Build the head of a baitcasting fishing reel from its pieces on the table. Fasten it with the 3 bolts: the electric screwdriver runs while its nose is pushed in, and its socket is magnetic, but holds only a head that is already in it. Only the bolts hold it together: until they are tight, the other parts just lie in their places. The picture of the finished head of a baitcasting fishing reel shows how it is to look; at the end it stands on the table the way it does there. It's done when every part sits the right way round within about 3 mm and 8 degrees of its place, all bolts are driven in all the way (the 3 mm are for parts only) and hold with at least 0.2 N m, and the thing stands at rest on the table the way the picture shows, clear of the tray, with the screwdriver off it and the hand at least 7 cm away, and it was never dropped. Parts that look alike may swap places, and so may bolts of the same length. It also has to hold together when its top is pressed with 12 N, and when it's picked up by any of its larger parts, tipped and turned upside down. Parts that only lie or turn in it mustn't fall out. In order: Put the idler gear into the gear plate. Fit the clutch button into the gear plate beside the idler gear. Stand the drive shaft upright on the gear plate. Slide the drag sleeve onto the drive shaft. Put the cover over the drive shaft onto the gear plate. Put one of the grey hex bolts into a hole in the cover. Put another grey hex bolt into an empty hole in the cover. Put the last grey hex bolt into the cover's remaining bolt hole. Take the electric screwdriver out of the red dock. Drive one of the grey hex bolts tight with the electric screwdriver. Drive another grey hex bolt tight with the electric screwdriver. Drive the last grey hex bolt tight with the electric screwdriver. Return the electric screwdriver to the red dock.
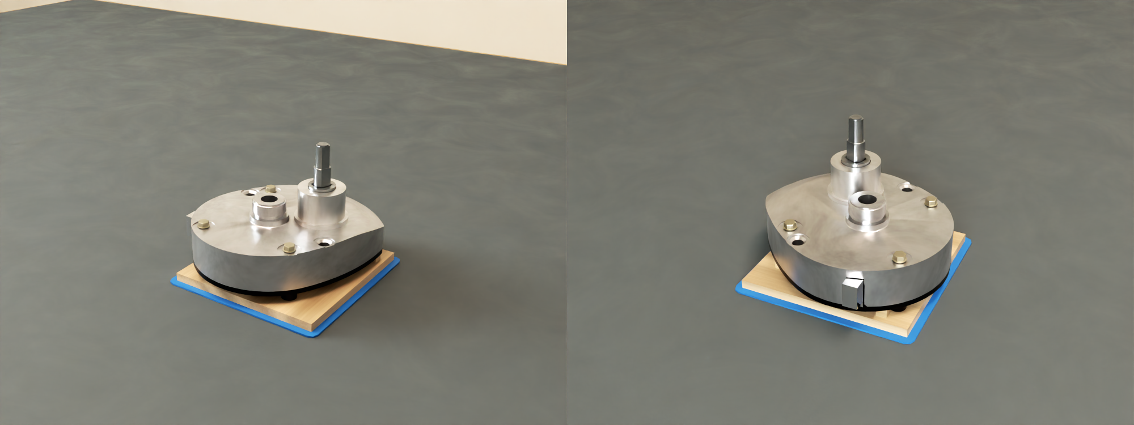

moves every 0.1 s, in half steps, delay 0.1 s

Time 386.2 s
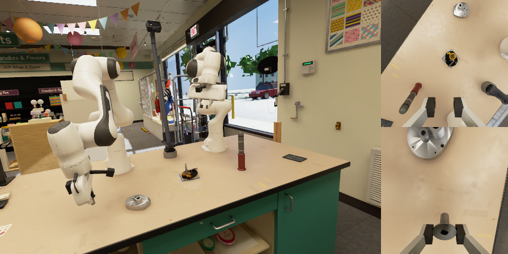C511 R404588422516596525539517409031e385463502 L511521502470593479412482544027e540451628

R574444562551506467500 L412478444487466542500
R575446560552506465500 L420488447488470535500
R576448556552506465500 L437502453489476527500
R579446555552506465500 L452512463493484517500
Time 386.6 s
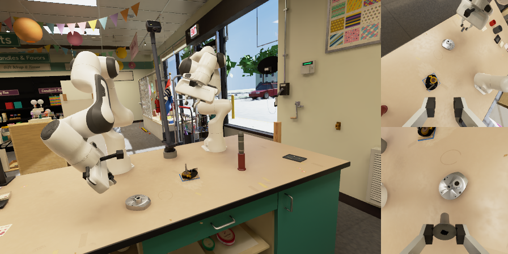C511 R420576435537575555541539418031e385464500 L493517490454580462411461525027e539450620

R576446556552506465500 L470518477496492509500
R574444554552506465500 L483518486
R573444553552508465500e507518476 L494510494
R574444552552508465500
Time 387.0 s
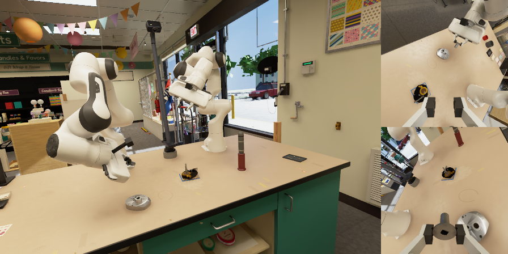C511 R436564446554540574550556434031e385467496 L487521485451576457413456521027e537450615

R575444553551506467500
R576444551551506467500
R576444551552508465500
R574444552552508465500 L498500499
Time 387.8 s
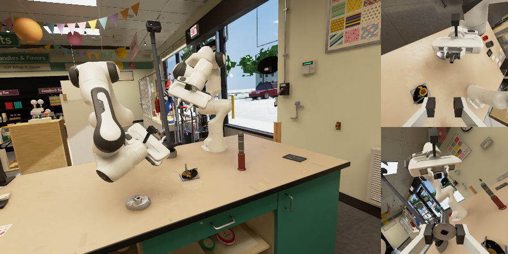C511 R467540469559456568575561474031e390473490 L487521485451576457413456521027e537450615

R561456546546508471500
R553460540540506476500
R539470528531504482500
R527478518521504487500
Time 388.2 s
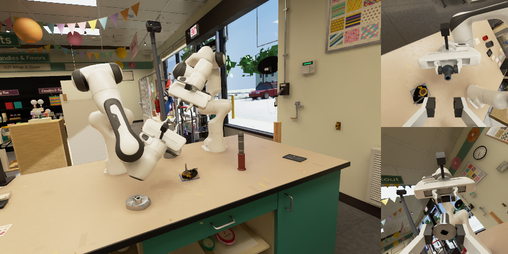C511 R478531477551430549584552487031e393475488 L487521485451576457413456521027e537450615

R514490507512502493500
hold
R500500500
hold
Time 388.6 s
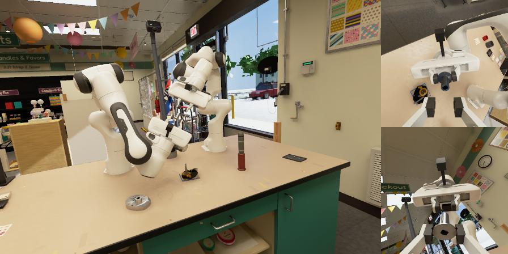C511 R481529480547422541587548492031e395477488 L487521485451576457413456521027e537450615

hold
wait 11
L499502497
L494506494500502500500
L487512491
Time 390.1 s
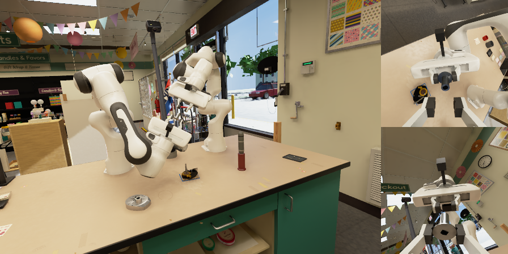C511 R481528480547422541587548491031e395477488 L487521485451576457413456521027e537450614

L482516488
L483520489
L488520489
L491514492500500500500
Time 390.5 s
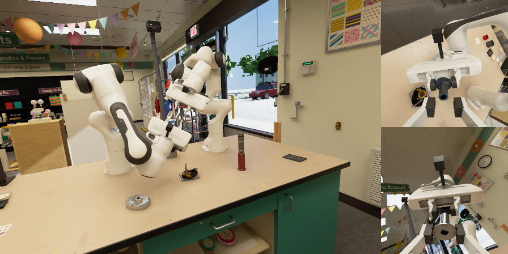C511 R481528480547422541587548491031e395477488 L484525482451576458413456522027e536451609

L494510494
hold
hold
hold
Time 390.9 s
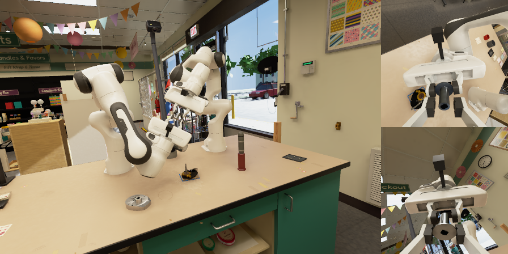C511 R481528480547422541587548491031e395477488 L483526481451576458413456522027e536451607

L500500500500500500474
hold
hold
hold
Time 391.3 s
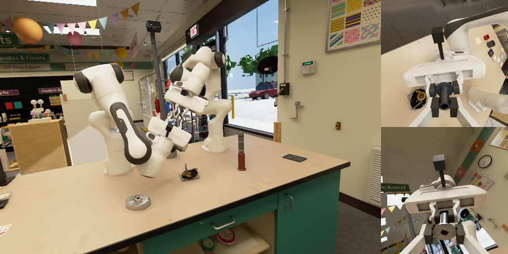C511 R481528480547422541587548491031e395477488 L483526481451576458413456522015e536451607

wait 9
R499498502500500500515
hold
hold
hold
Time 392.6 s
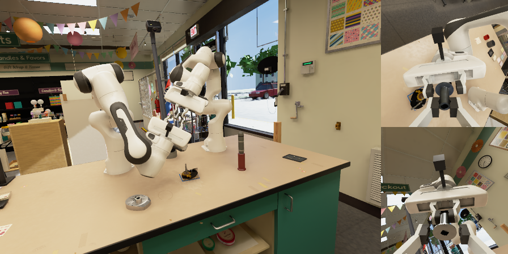C511 R481528480547422541587548491046e395476488 L483526481451576458413456522014e536451608

R500502500
R496510495
R491520489
R483530482
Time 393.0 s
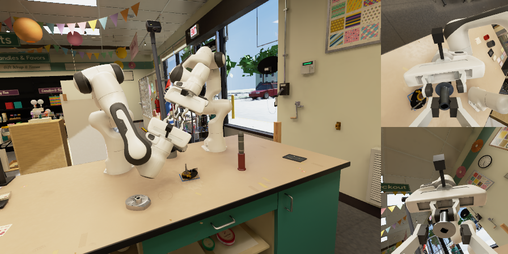C511 R480530479547422541587548491046e395478486 L483526481451576458413456522014e536451607

R478536478
R480534479
R487528484
R494516491
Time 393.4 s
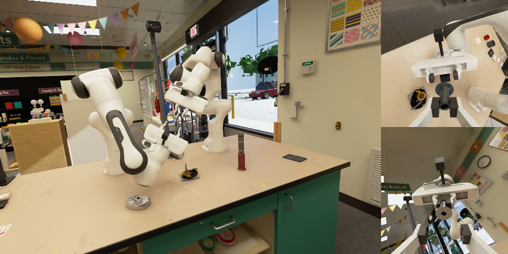C511 R476537475547422541587548491046e394482483 L483526481451576458413456522014e536451607

hold
hold
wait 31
R495500497 L499504502501498498500
R484500487 L499512504504494498500
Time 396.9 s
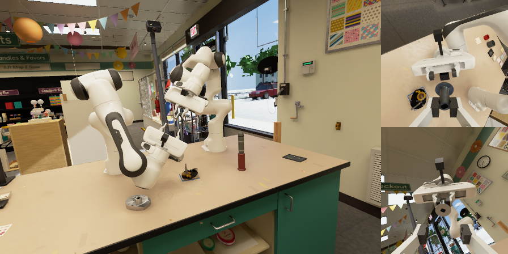C511 R476538474547422541587548491046e394484481 L483526481451576458413456522014e536451607

R467502473 L502528508509488497500
R444502458 L504544515516480494500
R430502443 L505562525523472491500
R422500436 L507580533528464487500
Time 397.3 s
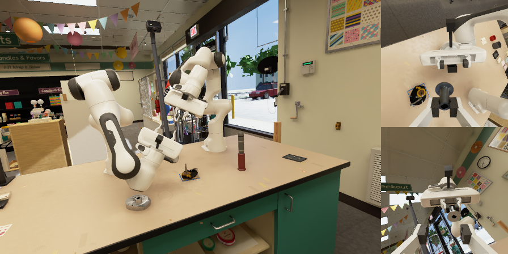C511 R467538467547422541587548491046e389484480 L483533484459582460410458507014e535451606

R424500434 L507590536530460484500
R424502437e471510490 L506594538532458485500
R435500449 L506594538533458486500
R454498464 L503588538533458486500
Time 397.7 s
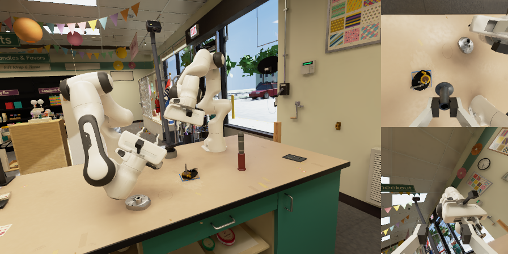C511 R453538455547422541587548491046e383486478 L484550491477592469408469475014e534452602

R476498479 L502584540532458485500
R491498492 L505584539531460487500
L505584535527464489500
R500500500 L505580528523472491500
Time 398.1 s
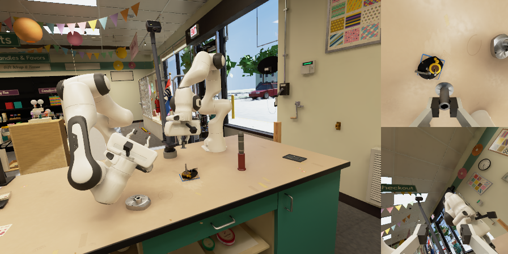C511 R446538450547422542587548491046e380487477 L485569499494599487419488442014e532455593

L502570518516482494500
L501556510509490497500
R500500500 L498538503
L499524502500498500500
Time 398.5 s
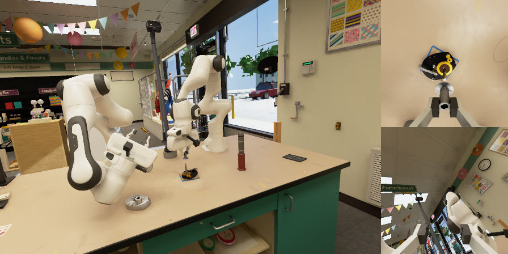C511 R446538450547422541587548491046e380487477 L486584503500600500429500429014e531459582

L498514499
hold
hold
hold
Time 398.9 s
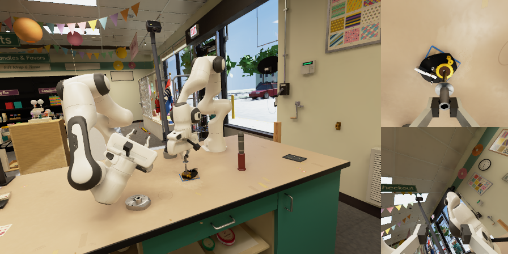C511 R446538450547422541587548491046e380487477 L486588503500600500430500429014e530461579

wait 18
L502502501
L502506501
L502508501500502500500
L502510501
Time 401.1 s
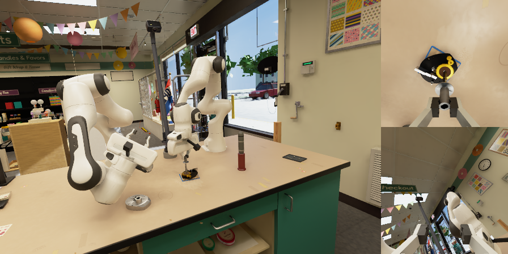C511 R446538450547422541587548491046e380487477 L486589504500600500429500429014e530461579

L500512500
L499514502
L497512501
L500512500
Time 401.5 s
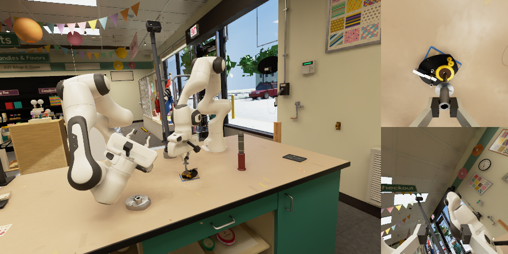C511 R446538450547422541587548491046e380487477 L486591503500600499429500429014e530462578

L500516500500502500500
L501520503
L499514502
L498508499
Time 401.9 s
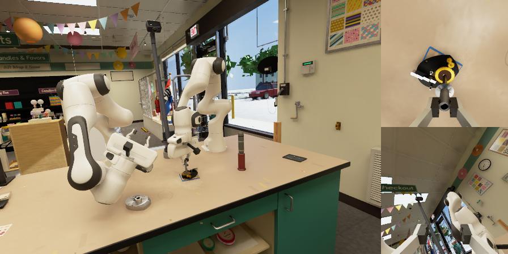C511 R446538450547422541587548491046e380487477 L486594504500600500429500430014e529463575

hold
L500504500502492501500
L502506501502488501500
L502506501500502500500
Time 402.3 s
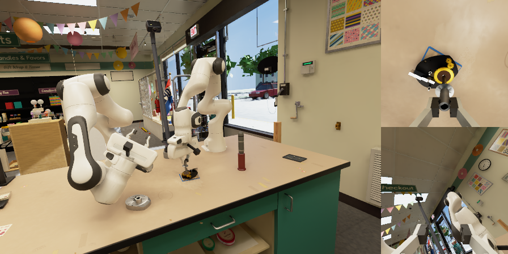C511 R446538450547422541587548491046e380487477 L485594503500600500432499427014e529463575

L501506503500520500500
L501506503500512500500
L501506503501490498500
L499508502
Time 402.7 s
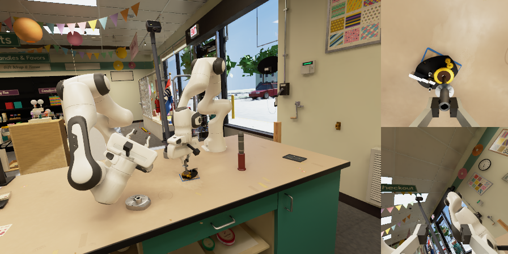C511 R446538450547422541587548491046e380487477 L485594503500600499429499430014e529463575

L500508500502500501500
hold
hold
hold
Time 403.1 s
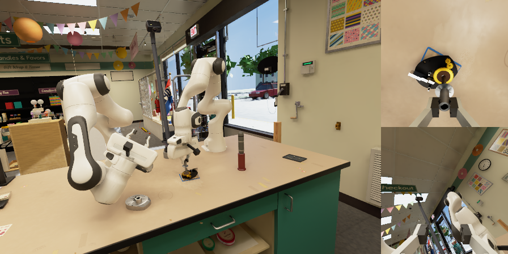C511 R446538450547422541587548491046e380487477 L485594503500600499429499430014e529463575

hold
hold
hold
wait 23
L501504503
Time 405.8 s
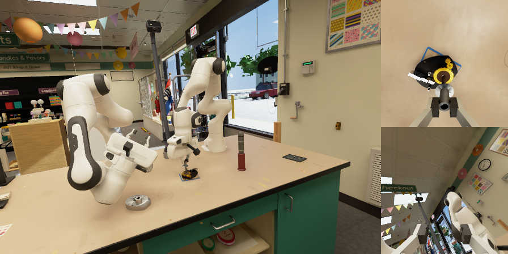C511 R446538450547422541587548491046e380487477 L485594503500600499429499430014e529463575

L499502502
L500498500498500496500
L500496500494500494500
L500494500489500491500
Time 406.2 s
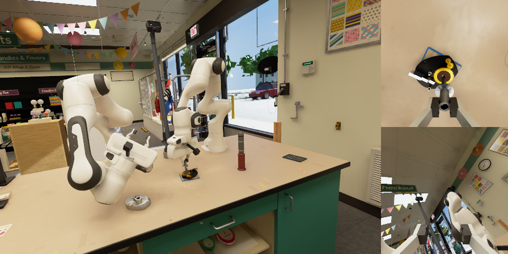C511 R446538450547422541587548491046e380487477 L485594503501600499429500430014e529463575

L501496503486500488500
L502500504489500491500
L502504501494500494500
L501506498
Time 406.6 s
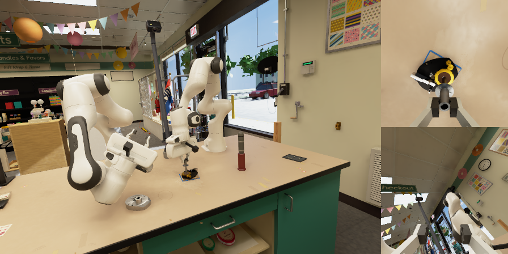C511 R446538450547422541587548491046e380487477 L485593504508599491429499430014e527462577

L500506500
L500504500500492500500
L500500500500488500500
L500500500500504500500
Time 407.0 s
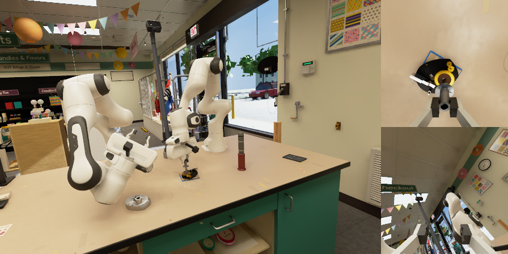C511 R446538450547422541587548491046e380487477 L485594503509599491432500427014e526463577

L500498500500522500500
L500500500500510500500
L500500500500488500500
L500502500
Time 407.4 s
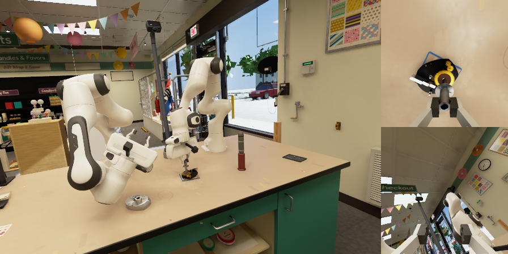C511 R446538450547422541587548491046e380487477 L485594503509599491429500429014e526463577

L500502500500500500500
hold
L500500500500502500500
hold
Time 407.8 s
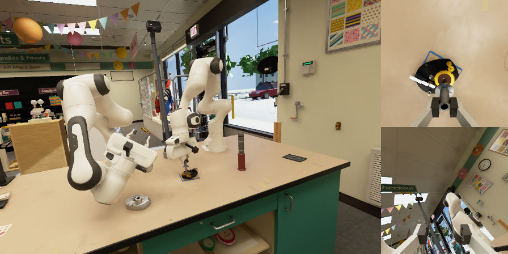C511 R446538450547422541587548491046e380487477 L485595503509599491429500429014e526463576

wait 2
L500500500
L500504500
L500510500
L500520500
L501528498
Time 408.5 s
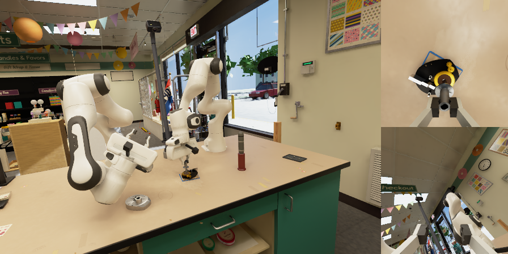C511 R446538450547422541587548491046e380487477 L485597503509599491429500429014e526464575

L501532498
L500528500
L499522502
L500514500
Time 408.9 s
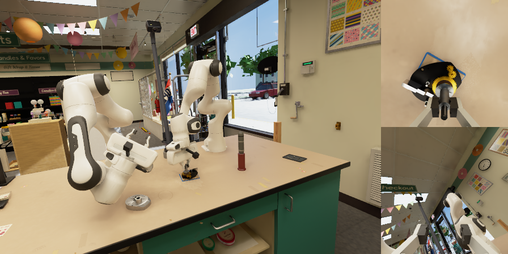C511 R446538450547422541587548491046e380487477 L486602503509599491429500429014e524467572

L502508501
L500506500
L500504500
L500504500
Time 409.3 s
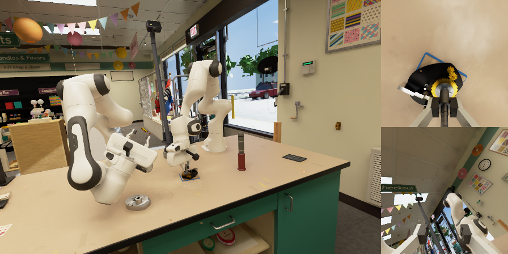C511 R446538450547422541587548491046e380487477 L486604503509599491429500429014e523468570

hold
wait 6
L502502501500500500514
L503500499500500500512
hold
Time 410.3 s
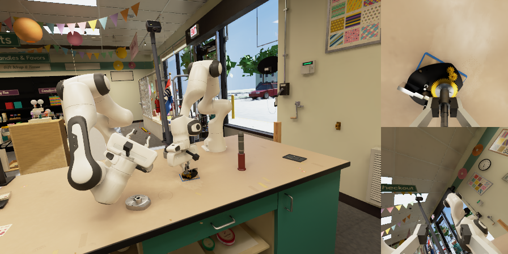C511 R446538450547422541587548491046e380487477 L486604503509599491429500429014e523468570

L500502500
hold
hold
L500490500
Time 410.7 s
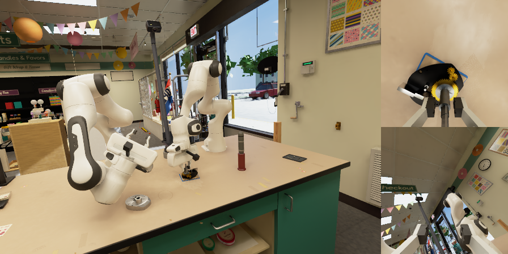C511 R446538450547422541587548491046e380487477 L486605503509599491429500429026e523468570

L501476498
L501458498
L502446501
L501442503
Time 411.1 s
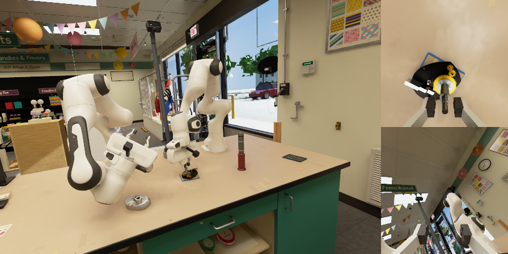C511 R446538450547422541587548491046e380487477 L486597503509599490429499429026e526464575

L498452503
L499468502
hold
hold
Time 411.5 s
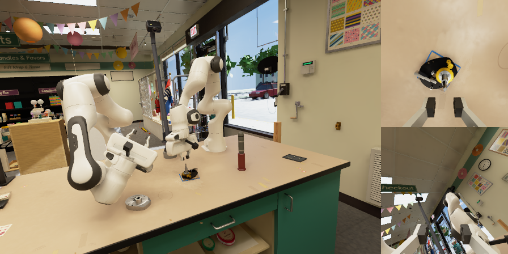C511 R446538450547422541587548491046e380487477 L486589504509599490429500429026e527461580

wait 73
R500500500500500500496
R500504500496500499500
R498508499489498498500
R497512498478494497500
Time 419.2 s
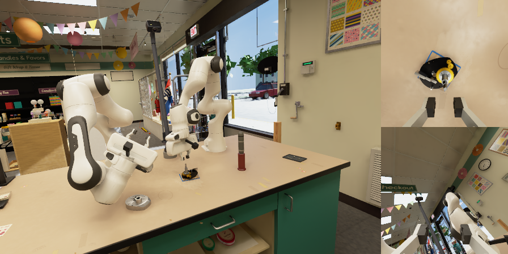C511 R446538450547422542587548491043e380487477 L486589504509599491429500429026e527461580

R494518498467490495500
R494526498458486494500
R495534497451484491500
R493534496446482490500
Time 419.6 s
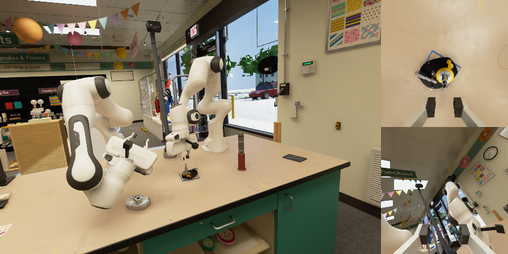C511 R445543450540435565590541486042e383493473 L486589504509599491429500429026e527461580

R491534496443482491500
R492534497443482491500
R493534496443482491500
R496536495443480491500
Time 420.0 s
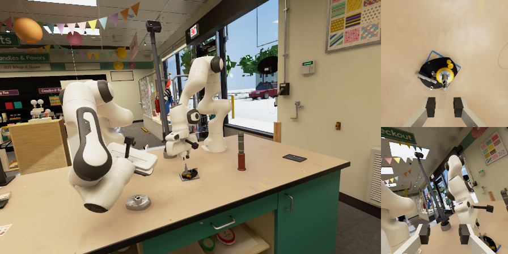C511 R443551449526464589595528483042e386496472 L486589504509599491429500429026e527461580

R496536495443480491500
R495536497443482491500
R491536496443482491500e522456529
R491536496442482493500
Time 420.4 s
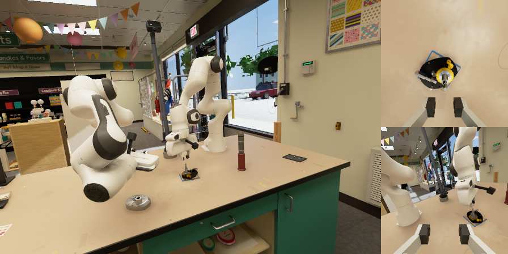C511 R442558448515497599598516486042e389493474 L486589504509599491429500429026e527461580

R492536494442482493500
R491536492442482493500
R493536493442482493500
R493536493442482490500
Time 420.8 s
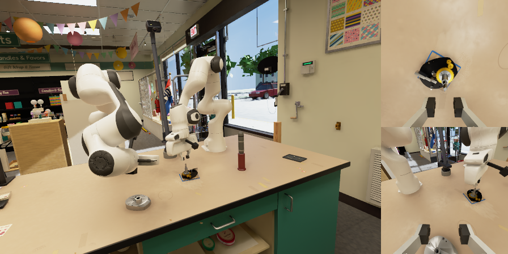C511 R440566446504536593600505494042e392482482 L486589504509599491429500429026e527461580

R491536492442482490500
R494536491442482493500
R497534491442484493500
R496534492441484492500
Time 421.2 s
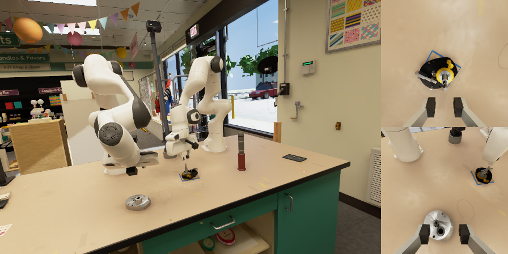C511 R439575444496574568600498508042e392468497 L486589504509599491429500429026e527461580

R494534491442484490500
R494536491442484490500
R492536490443484491500
R496530492448486492500
